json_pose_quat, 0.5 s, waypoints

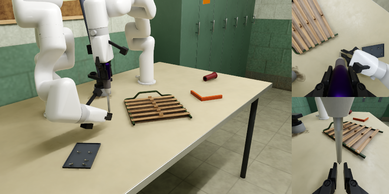R 367 -261 63, -16 88 -44, 98 17 0, 15. L 358 -234 248, 10 4 -99, 49 -87 1, 36. Camera 1127 -812 512, -64 68 -37, 73 68 -2
{"right": {"position": [0.367, -0.261, 0.063], "rotation": [0.404, -0.546, -0.651, -0.340], "gripper": 0.015}, "left": {"position": [0.358, -0.234, 0.248], "rotation": [0.007, -0.966, -0.253, -0.052], "gripper": 0.036}}

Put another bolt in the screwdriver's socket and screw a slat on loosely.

{"right": {"position": [0.377, -0.297, 0.072], "rotation": [0.388, -0.586, -0.646, -0.298]}, "left": {"position": [0.363, -0.217, 0.264], "rotation": [0.007, -0.968, -0.246, -0.052], "gripper": 0.000}}
